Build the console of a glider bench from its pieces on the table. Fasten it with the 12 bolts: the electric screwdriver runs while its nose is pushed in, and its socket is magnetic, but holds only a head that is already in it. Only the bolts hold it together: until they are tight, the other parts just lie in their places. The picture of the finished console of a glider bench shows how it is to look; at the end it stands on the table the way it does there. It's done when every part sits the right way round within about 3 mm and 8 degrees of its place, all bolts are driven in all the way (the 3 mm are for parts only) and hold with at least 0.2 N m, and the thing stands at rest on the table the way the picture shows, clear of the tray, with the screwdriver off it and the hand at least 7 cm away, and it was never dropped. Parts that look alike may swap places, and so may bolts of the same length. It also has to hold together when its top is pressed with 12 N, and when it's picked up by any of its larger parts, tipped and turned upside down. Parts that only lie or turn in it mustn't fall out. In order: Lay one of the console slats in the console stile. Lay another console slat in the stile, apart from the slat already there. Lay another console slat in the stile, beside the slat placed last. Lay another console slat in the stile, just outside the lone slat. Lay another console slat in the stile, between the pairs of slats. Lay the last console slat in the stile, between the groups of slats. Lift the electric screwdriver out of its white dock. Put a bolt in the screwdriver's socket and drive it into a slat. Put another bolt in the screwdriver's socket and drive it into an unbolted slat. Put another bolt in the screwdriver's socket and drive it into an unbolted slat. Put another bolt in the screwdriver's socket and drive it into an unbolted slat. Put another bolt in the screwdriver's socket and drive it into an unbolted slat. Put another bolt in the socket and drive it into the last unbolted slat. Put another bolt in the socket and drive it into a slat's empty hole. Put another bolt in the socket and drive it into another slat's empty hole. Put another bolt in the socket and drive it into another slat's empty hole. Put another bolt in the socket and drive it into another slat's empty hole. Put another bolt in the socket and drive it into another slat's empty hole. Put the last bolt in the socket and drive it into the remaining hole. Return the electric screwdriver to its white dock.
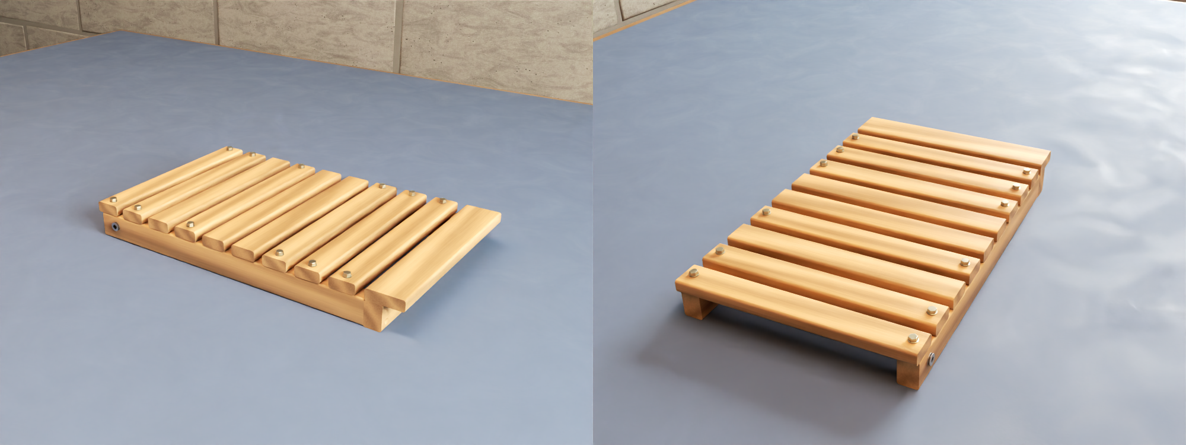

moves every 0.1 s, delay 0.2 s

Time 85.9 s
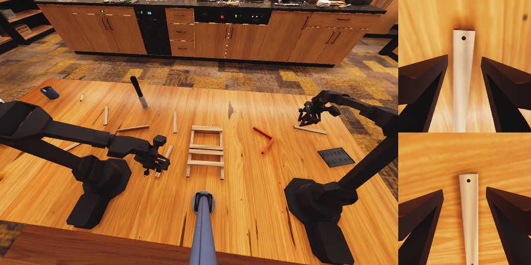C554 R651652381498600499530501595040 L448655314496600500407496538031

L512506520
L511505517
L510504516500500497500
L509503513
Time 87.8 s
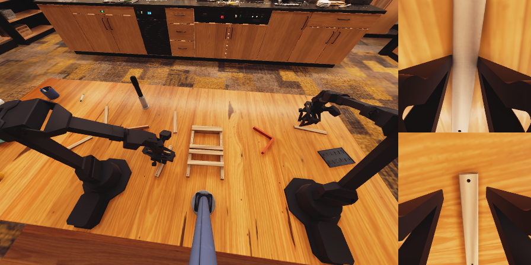C554 R651652381498600499530501595040 L451661325496600499407497537022

L516455506501505497500
L526460511500512498500
L536466516500518499500
L542472520500521499500
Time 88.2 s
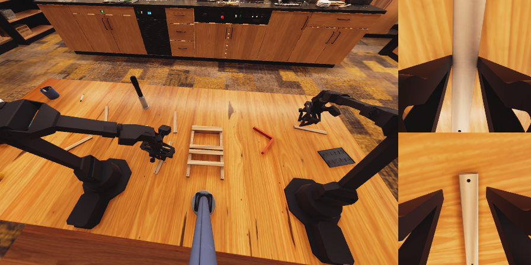C554 R651652381498600499530501595040 L453650326496600499408497539022

L544476521500522499500
L544478521500522498500
L543480521500522498500
L542482522500522498500
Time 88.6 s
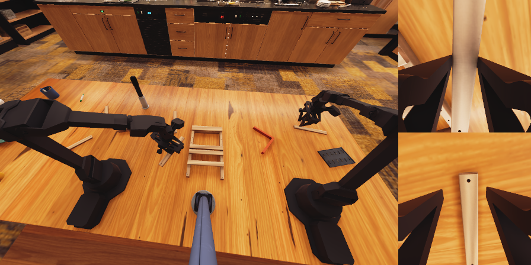C554 R651652381498600499530501595040 L465643331496600499420498561022

L541484522500522498500
L541485523500522498500
L540486523500522498500
L538487523501522498500
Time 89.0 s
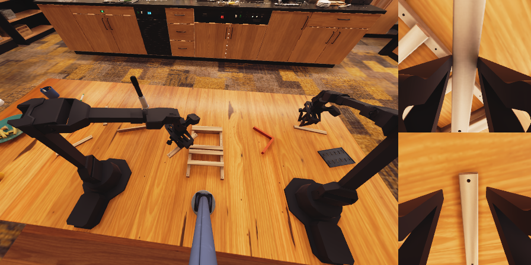C554 R651652381498600499530501595040 L478639337497600499439499579022

L536489523501522498500
L535490523501522498500
L534492523500522499500
L533493523500522499500
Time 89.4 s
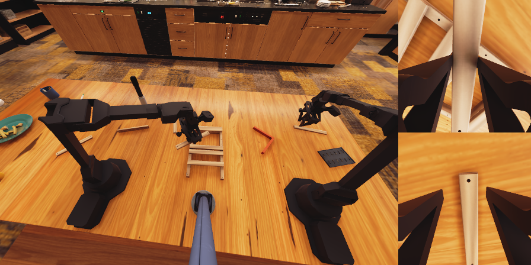C554 R651652381498600499530501595040 L489637343497600500462499592022

L531494522500522498500
L529495521500522498500
L528498521501522498500
L527502521501521498500
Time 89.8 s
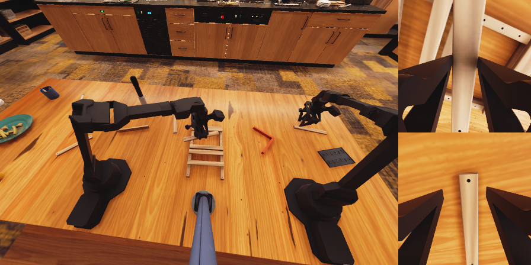C554 R651652381498600499530501595040 L499637350497600499487500599022

L521511519500518498500
L514521517500514499500
L507525515500508499500
L503524512
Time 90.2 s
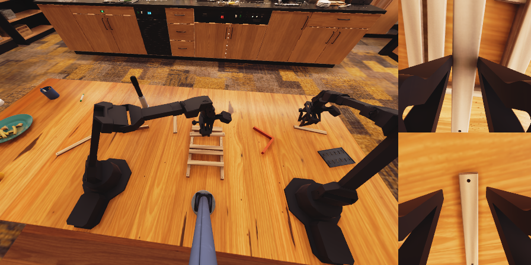C554 R651652381498600499530501595040 L506641355496600499511501599022

L502517509501501497500
L499514506
L499509504
L499505503
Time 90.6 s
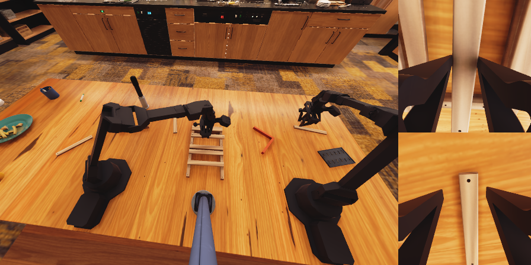C554 R651652381498600499530501595040 L506649359497600499516501599022

L500502502
L501501502
hold
hold
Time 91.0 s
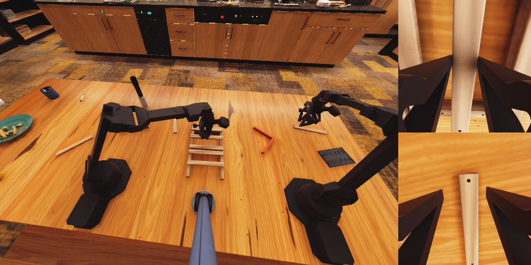C554 R651652381498600499530501595040 L506652359497600499516501599022

L502493502501500498500
L503489501501500497500
L503487501
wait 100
R504494503502500500491 L503490502
R513500502 L501496502501500498500
R521506500 L500501503500500499500
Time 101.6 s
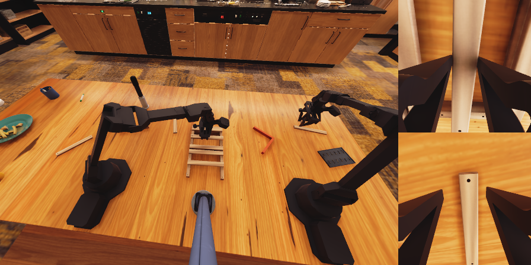C554 R651652381498600499530501595040 L506653359497600499516501599022

R527510499 L499503504
R527510498 L499504504
R524509498 L500503504
R520508498501501500500
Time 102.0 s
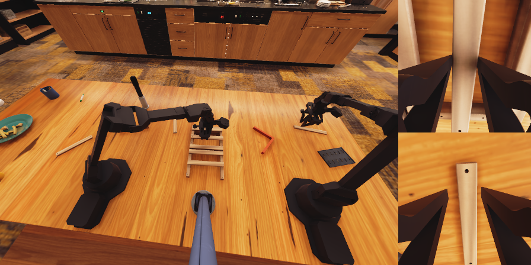C554 R655654381498600500530501595031 L506653359497600499516501599022

R518507498 L501498502
R515506499 L502495502501500498515
R514504500 L503491502
R512503501 L503487502501500497500
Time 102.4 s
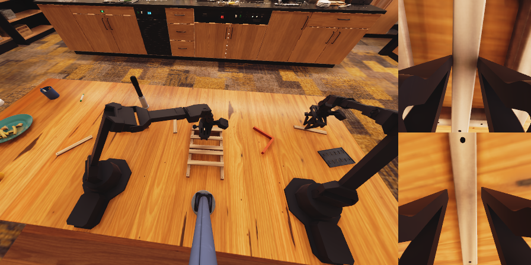C554 R662658379497600499531501595031 L505655360497600499516501599022

R510502501 L503487502501500497491
R509501502 L504482502
L505471503502500496500
R505498503 L505458503502500495500
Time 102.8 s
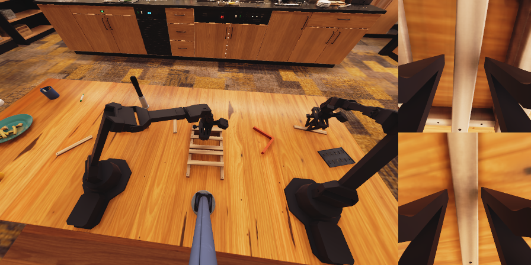C554 R666660378497600499531502595031 L505655360497600499516501599037

L505445504
R503495504503500499489 L501439505503496495500
R503492504 L491444509503486495500
R502490504 L482455513502475496500
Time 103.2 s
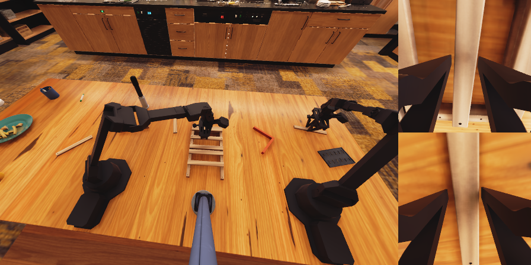C554 R667661378497600499531502595031 L505651360496600499516502599025

R502490504503500499495 L475465518502467496500
L470474519502463497500
L469479517502463497500
R502485504 L470481514503463496515
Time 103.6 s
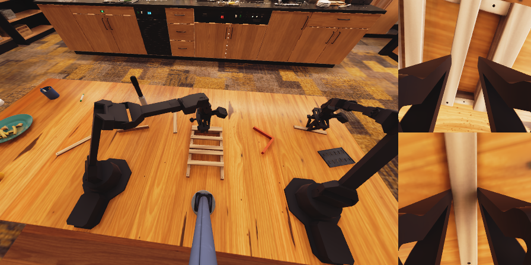C554 R667661378497600500531501595022 L501641363497600499494501600025

R503475505504500499500 L470483513503463496500
R503462506 L470484512503463496500
R502448508505499498500 L468486511503463497500
R497444510505496498500 L467487510502463497500
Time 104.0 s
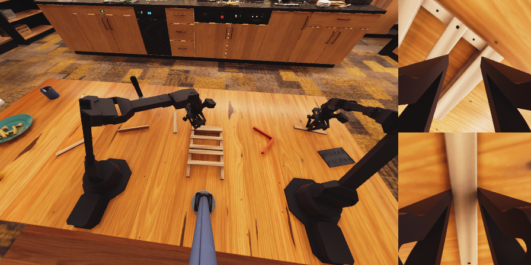C554 R667661378497600499531502595022 L491640367497600499453500588035

R484451514505490498500 L467489509503463497500
R470462519505483498500 L466491509503463497500
R459470523505478498500 L466492508503463497500
R453475524505475498500 L466495508503463497500
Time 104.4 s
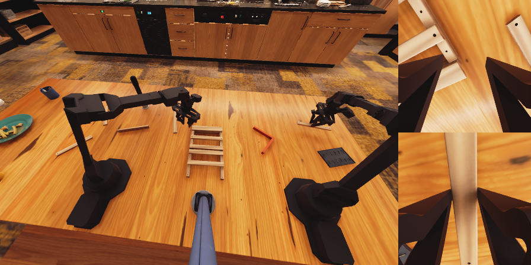C554 R666651379497600500528501596022 L480640370497600498421498561040

R452476522505475498500 L467498507503463497500
R453476519505476498500 L469506508502466498500
R453476517505476498500 L475518511501474499500
R453476515505476499500 L483525515501483499500
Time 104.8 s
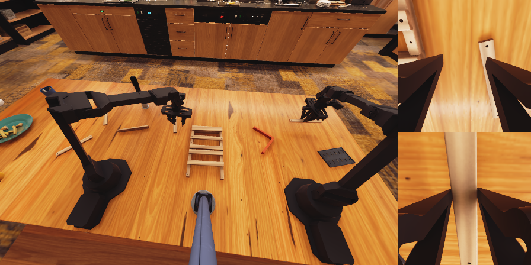C554 R652648384497600499502501600022 L469642372497600498402498522040

R451477514505476499500 L492523519
R450478512505476499500 L498520520
R448480511505476500500 L500512517501499499500
R448481509504476500500 L502505516
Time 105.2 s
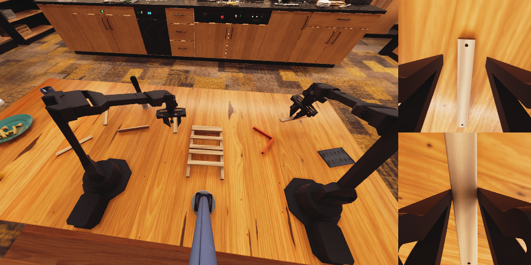C554 R637646388497600499476500597022 L462650376497600498400497498040

R448481506504476500500 L503500513
R448483504504476500500 L503498511
R447485501503476500500 L503497509
R447486500503476500500 L503496508
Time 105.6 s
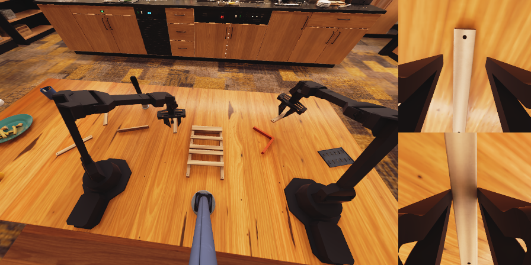C554 R620644389498600499451500587022 L461654380497600497400497497040

R447487497503476500500
R448489495503476500500 L503494506
R449491493502476500500 L503492505
R449491492502476500500 L503491504
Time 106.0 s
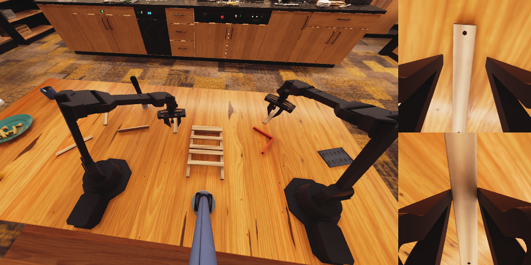C554 R604643388498600499429499571022 L461655380497600497400497497040

R450493490502476500500
R450494488502476500500
R450494486502476501500
R450493485502476501500
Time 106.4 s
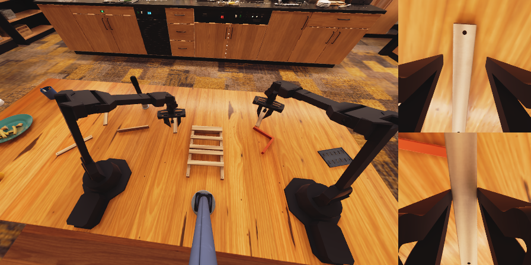C554 R588642385498600498413499549022 L461655381497600497400497497040

R451491483502475501500
R451491482502476501500
R452490480502476501500
R453491478501476501500
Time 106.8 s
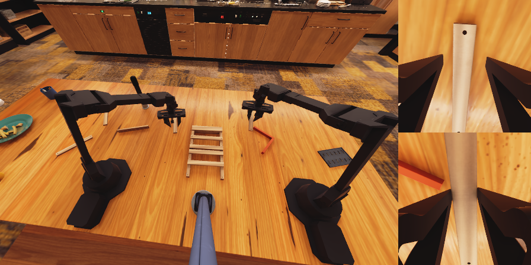C554 R573642379499600498403499524022 L461655381497600497400497497040

R454491476501476501500
R455491474501476501500
R456491472502476501500 L503491504
R456490470502476502500
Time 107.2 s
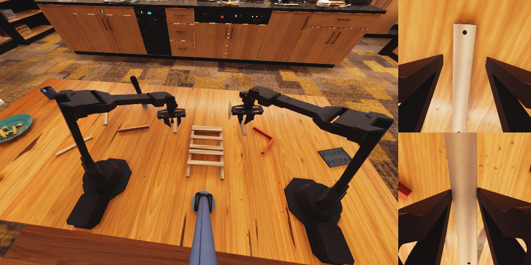C554 R558641372499600498400499497022 L461655381497600497400497497040

R457491468502476502500
R459490468502476502500 L503491504502500498500
R460491467502476502500
R462491465501476501500
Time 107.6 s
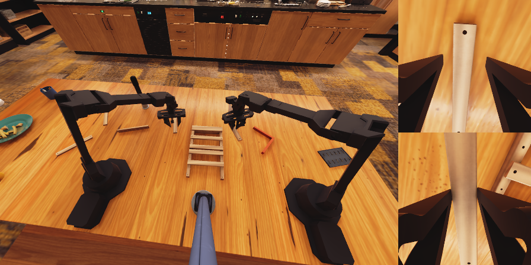C554 R545641362499600498404499470022 L461655381497600497400497497040

R463492464501476501500
R464493462501476501500
R465494460501476502500
R466494459501476502500
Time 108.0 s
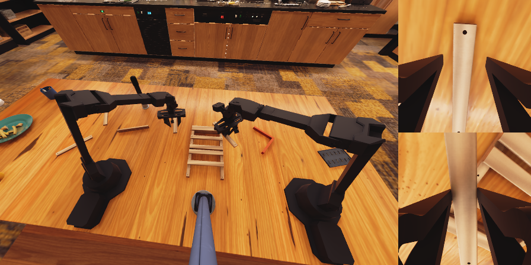C554 R534640350500600498416499446022 L461655381497600497400497497040

R467493457501476502500
R468492456501476502500
R470492454501476502500
R472493454501476502500
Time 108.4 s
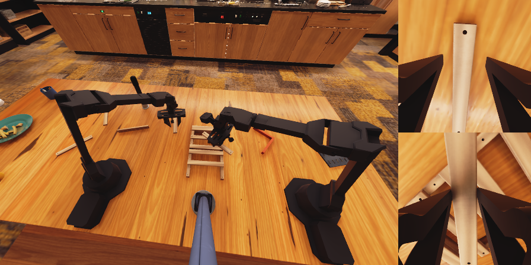C554 R524640337500600498433498425022 L461655381497600497400497497040

R474493453501476502500
R476493453501476502500
R477493452501476503500
R480497454501476502500
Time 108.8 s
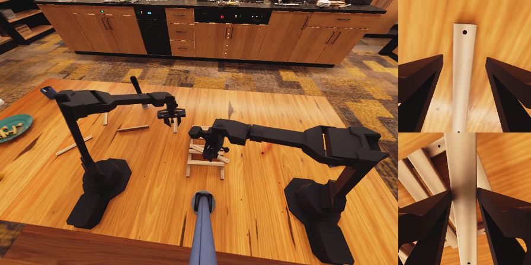C554 R516640322501600498456498410022 L461655381497600497400497497040

R483505458501479502500
R488513469501483502500
R494520485
R500524498500496501500
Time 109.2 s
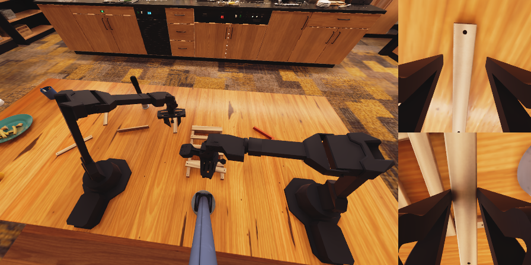C554 R510641307501600498481498402022 L461655381497600497400497497040

R502521505
R502515506
hold
R499502502
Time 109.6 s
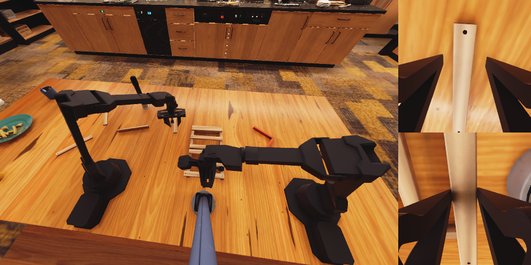C554 R509648303501600498489498401022 L461655381497600497400497497040

hold
hold
hold
R499498501
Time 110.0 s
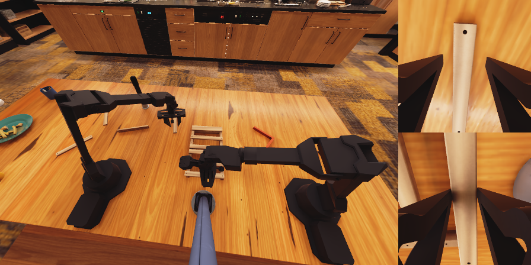C554 R509651304501600498489498401022 L461655381497600497400497497040

R499500501
R499501502
R500502502
hold
R500500502
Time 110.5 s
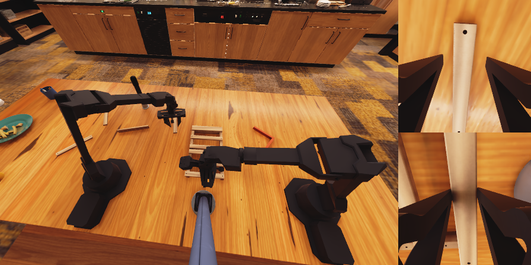C554 R510652304501600498489498401022 L461655381497600497400497497040

R499497502
R498493501500500502500
R497489501500500503500
hold
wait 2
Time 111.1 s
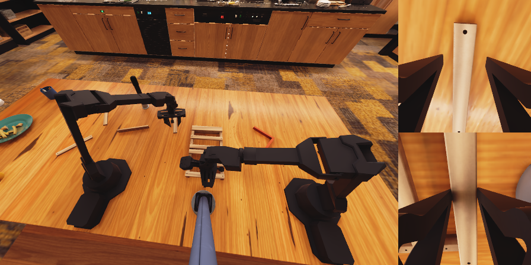C554 R510652304501600498489498401022 L461655381497600497400497497040

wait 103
L503492503502500498500
hold
hold
hold
hold
hold
hold
hold
hold
hold
hold
hold
hold
hold
hold
hold
hold
hold
hold
hold
hold
hold
hold
hold
hold
hold
hold
hold
hold
hold
hold
hold
hold
hold
hold
hold
hold
hold
hold
hold
hold
hold
hold
hold
hold
hold
hold
hold
hold
hold
hold
hold
hold
R497492502 L502495507502500498491
R499498502500500502500 L502501515
R500503503 L502505522
R501505503 L502508527
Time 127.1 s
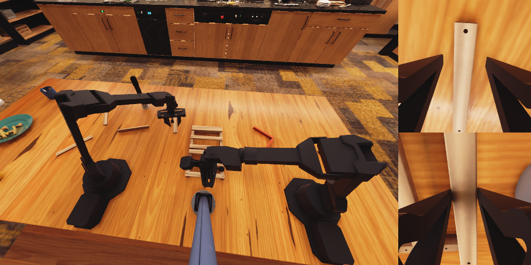C554 R510652304501600498489498401022 L461655381497600498400497497039

R500504503 L502506526
R499503503 L502503523
R498501502 L502501520
R498500502 L502499517
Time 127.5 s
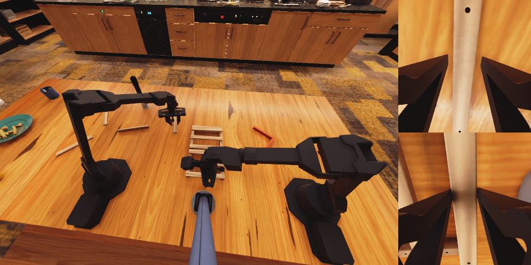C554 R511654305500600498489498401022 L461658386497600498400497497031

R498497501500500501514 L502498515
R497493501501500502500 L502497512
R496490501 L502496510
R496490501501500503493
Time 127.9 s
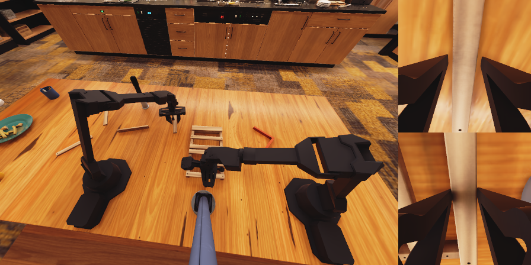C554 R511655305500600498489498401023 L460660390497600498400497497031

R495484501 L503493507502500498490
R494473501501500504500 L503491505
R494460501501500505500 L503490504
R493446501 L503489504502500498495
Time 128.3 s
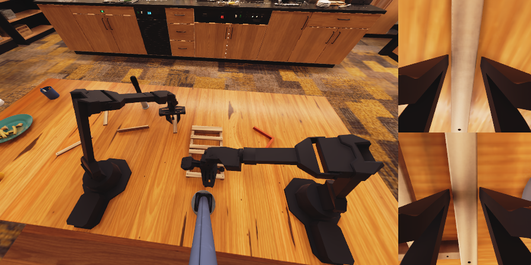C554 R511655305500600498489498401025 L460661391497600498400497497026

R496439506501503506500
R502439516501510505500
R511447531501519504500 L503484504
R522459547501528503500 L504474504503500497500
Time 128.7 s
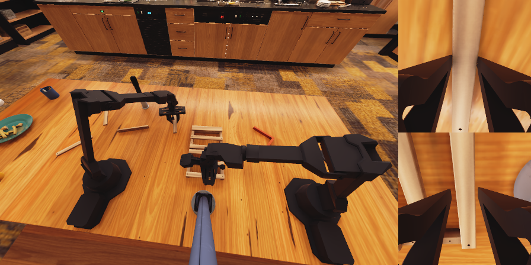C554 R510647305500600498489498401025 L460661392498600498400497497022

R530470557501534503500 L505461504
R535476562501537503500 L505447505
R539480560501538502500 L510442502505503496500
R541482557501539502500 L519448494504510496500
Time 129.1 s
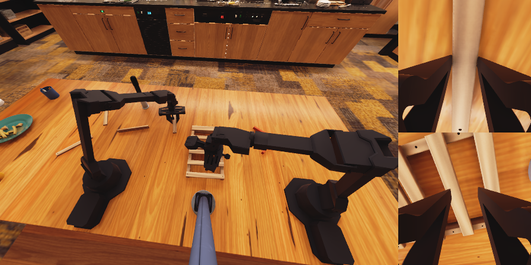C554 R516637316500600498464498407025 L460659391497600497400497497022

R544483555501539503500 L530457485504517496500
R547483554502539503500 L537466478504522497500
R549484553502539503500 L540470474504523497500
R550484550502539503500 L538472472503523497500
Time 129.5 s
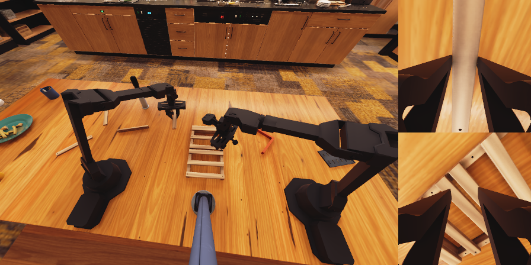C554 R529635335500600498428498431025 L463648389497600498400498505022

R552486547502539503500 L535473471503523496500
R554486543502539503500 L533474470503524496500
R556486540502539502500 L532475469503524496500
R557487536502539502500 L532474467503524496500
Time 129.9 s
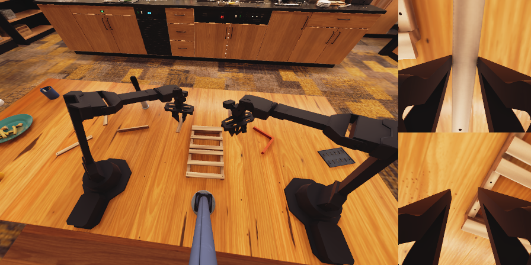C554 R545635351499600498405498469025 L474645380497600498405498531022

R557487532502539502500 L531475466503523496500
R558489529503539502500 L530475465503523495500
R559489526503539502500 L528475465502523495500
R560489523503539502500 L527475464502523495500
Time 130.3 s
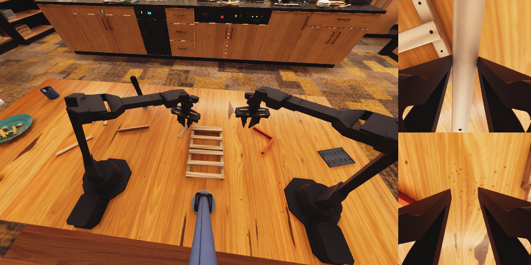C554 R563634363499600497401499513025 L482643369496600498416498555022

R562489519503539501500 L527475464502523496500
R562489515503539501500 L526476462502523496500
R563490511503539501500 L525476461502524496500
R563491508503539501500 L523478461502524496500
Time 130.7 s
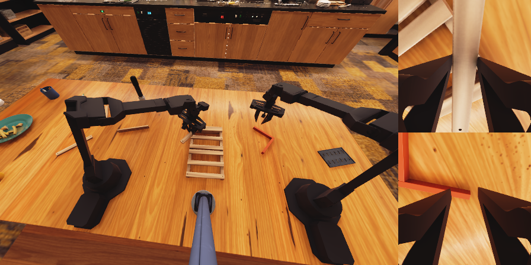C554 R583635370498600498416499554025 L490642357497600499433499574022

R563492504503539501492 L521479461502524496500
R563493500502539501500 L520480460501523496500
R562493497503539501500 L519481458501523496500
R561494494503539501500 L518482457501523496500
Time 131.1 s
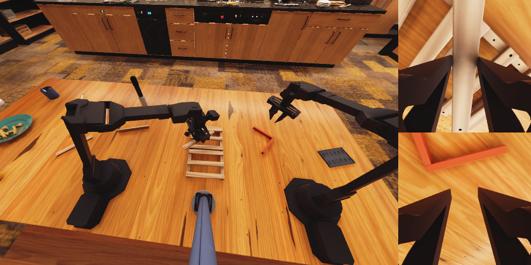C554 R603635373498600498448500585025 L496640344497600499455499589022

R560494491503539500500 L517484457501523496500
R559493487503539500500 L515486457500524496500
R558493484503539500500 L513488457500523497500
R558494482503539500500 L512492457500523498500
